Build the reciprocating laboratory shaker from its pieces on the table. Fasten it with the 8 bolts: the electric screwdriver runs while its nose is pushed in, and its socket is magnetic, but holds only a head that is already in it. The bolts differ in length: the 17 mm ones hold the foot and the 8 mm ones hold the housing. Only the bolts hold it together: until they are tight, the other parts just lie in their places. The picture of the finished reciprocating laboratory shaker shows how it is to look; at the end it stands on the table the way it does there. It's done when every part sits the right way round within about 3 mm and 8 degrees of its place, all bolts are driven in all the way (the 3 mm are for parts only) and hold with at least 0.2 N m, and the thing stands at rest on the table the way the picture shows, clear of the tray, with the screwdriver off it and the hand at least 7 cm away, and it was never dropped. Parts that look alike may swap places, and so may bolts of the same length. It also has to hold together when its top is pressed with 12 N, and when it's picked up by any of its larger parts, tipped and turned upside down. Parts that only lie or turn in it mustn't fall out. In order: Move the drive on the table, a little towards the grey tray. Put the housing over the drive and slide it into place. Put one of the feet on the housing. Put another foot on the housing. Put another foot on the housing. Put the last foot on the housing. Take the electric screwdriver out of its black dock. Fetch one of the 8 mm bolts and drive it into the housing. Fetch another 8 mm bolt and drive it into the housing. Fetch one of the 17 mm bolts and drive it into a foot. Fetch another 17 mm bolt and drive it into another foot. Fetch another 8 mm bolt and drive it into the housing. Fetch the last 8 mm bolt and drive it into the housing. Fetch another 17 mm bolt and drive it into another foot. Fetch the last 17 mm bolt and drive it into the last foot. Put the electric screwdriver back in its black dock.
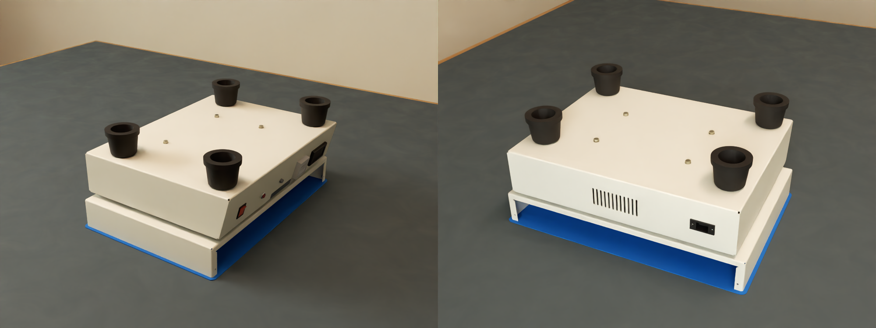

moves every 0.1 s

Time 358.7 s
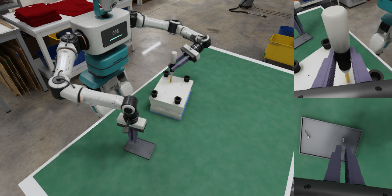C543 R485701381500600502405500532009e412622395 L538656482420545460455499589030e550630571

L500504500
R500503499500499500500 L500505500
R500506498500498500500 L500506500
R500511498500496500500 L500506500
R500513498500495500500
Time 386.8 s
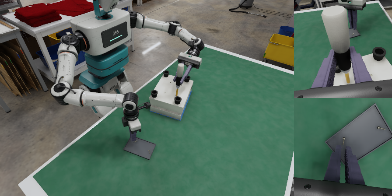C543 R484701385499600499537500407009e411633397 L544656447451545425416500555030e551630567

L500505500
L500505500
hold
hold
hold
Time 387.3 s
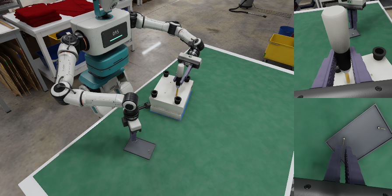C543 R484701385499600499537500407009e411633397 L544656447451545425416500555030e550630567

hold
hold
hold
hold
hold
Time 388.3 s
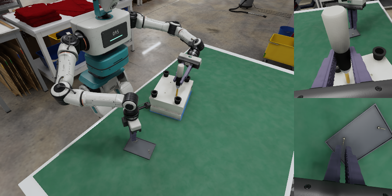C543 R484701385499600499537500407009e411633397 L544657447451545425416500555030e550631567

R501504500 L501506500
R502508500 L501506500
R502512500
R502514500
R502514501 L500506500
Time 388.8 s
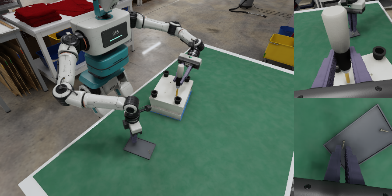C543 R485707385499600499537500407009e412634397 L545657447451545425416500555030e550631567

R501513501
R500510499
R499506499
R500504500
L500506500
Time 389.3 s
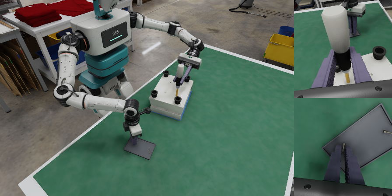C543 R485710385499600499537499407009e412636398 L544657447451545425416500555030e550631567

R500502499
R500502499500500501491
hold
hold
R500502500
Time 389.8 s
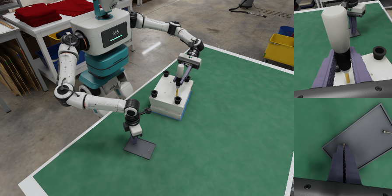C543 R485710385498600499537500407002e413636398 L544657447451545425416500555030e550631567

hold
hold
hold
hold
hold
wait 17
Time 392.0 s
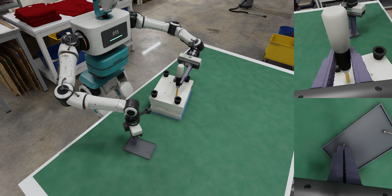C543 R485710385498600499537500407002e413636398 L544657447451545425416500555030e550631567

hold
hold
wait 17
R500501500 L500504499
R500499500 L500502499
R500495501501500500500 L500496500
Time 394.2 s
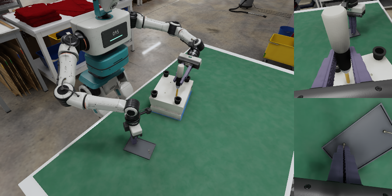C543 R485710385498600499537500407002e413636398 L544657447451545425416500555030e550631567

R501490501501500499500 L500491500
R505488504503498495500 L496483498
R510489509506495491500 L491470496500499500500
R516492515509493485500 L485465491500498500500
R521496519513491479500 L482467485499497500500e503481495
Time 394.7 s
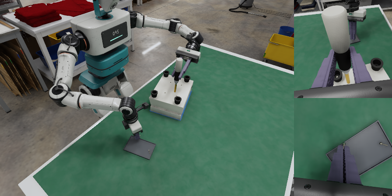C543 R491705390516598511545503411002e408636397 L540644444453546425415499553030e551625566

R526498522515490475500e477510502 L479471477499498500500
R529497523515491472500 L479476471499498500500
R531494521515493470500 L485488463
R532491519515495470500 L491502458
R535486516515498470500 L497512456500501500500
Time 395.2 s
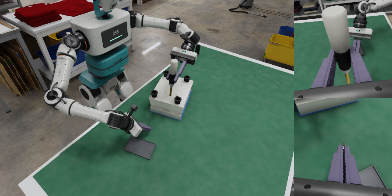C543 R508701402559570541558499419002e398644400 L531638424454546424414500552030e551619552

R538483514515502470500 L500519457500502500500
R542480511515506472500 L501521461499502500500
R544478509515510475500 L502520467499501500500
R541479506513512480500 L502515477499501500500
R536482503511512485500 L500509486
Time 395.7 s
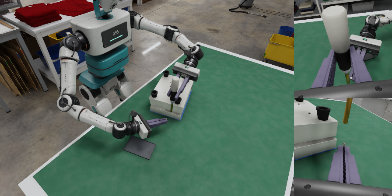C543 R530689406588523542544497410002e403661410 L532648407451545426416499555030e542623529

R526487502508509490500 L500503494
R516492502505506494500
R508496501
R502499501
hold
L500499500
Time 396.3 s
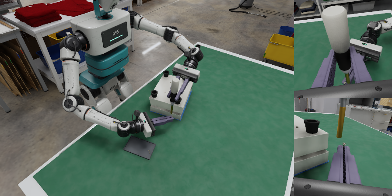C543 R537686407592514536536500407002e407666414 L532649406451545425416500555030e541624527

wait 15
R500500500500500500509
R499500501
R498499503
R497497504
R497496505
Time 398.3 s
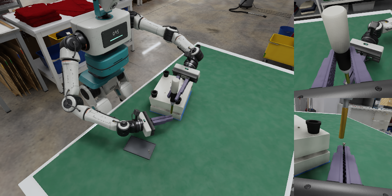C543 R536686408592514536537500407002e406666414 L532649406451545425416500555030e541624527

R497495505
R498493504500500500509
R498491502
R499491501
R500491501
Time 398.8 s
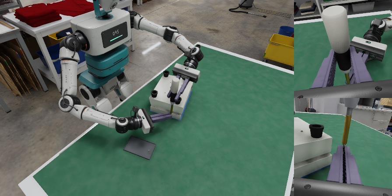C543 R535683409592515536536500407003e403665413 L532649406451545425416499555030e541624527

R501490500
R500492500 L500501500500500499500
R500493500
hold
hold
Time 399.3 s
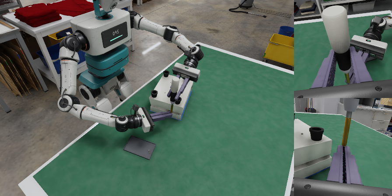C543 R535680409592515536537500407003e403664412 L532648406451545425416500555030e541623527

R501500501
R500503501
R500504500
hold
hold
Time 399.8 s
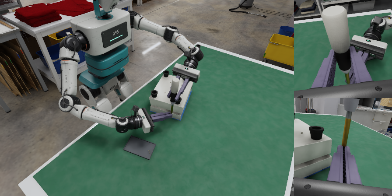C543 R535681409592514536537500407002e403665412 L532649406451546426416500555030e541623527

hold
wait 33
R500500500500500500515
hold
hold
hold
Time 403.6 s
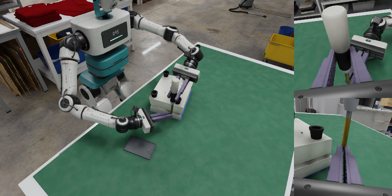C543 R535682409592514536537500407003e403665412 L532649406451546426416500555030e541624527

hold
hold
R499500500 L500498500
R497500499 L500495500
R493501498 L501491502
R490502496497498501500 L502486506
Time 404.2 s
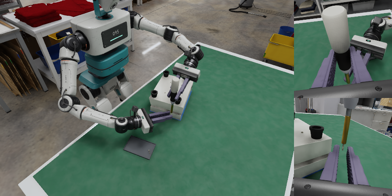C543 R534682409592514536536500407017e402665412 L532647406451546426416500555030e541623527

R487504494494494502497 L503482513
R486506491489490503509 L506479522
R486507489485486504500 L511480531
R487508488481482506500 L515482539500501501500
R488509487479480507500 L517486544500502501500
